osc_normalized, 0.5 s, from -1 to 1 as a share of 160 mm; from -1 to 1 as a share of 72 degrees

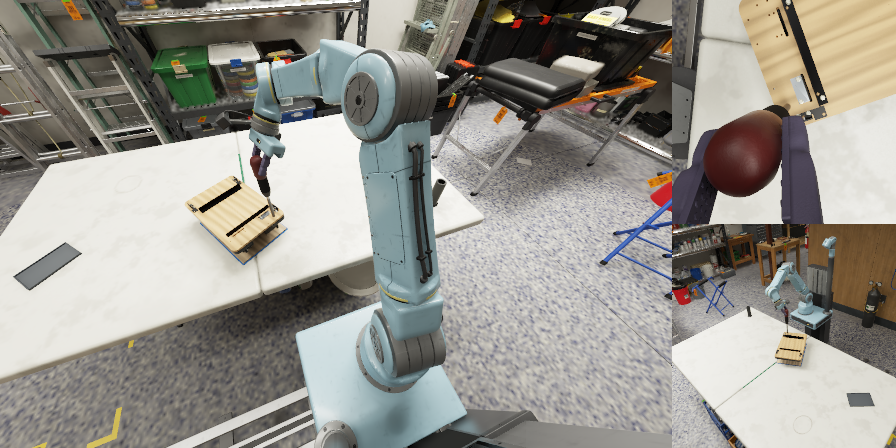R 549 192 296, -17 49 -86, 94 35 1, 34. Base. Camera 11 159 661, 59 -21 -78, -34 -94 0

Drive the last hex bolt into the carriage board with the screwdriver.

[0.005, -0.006, 0.000, 0.006, -0.001, -0.054, 0.28, 0.000, 0.000, 0.000]
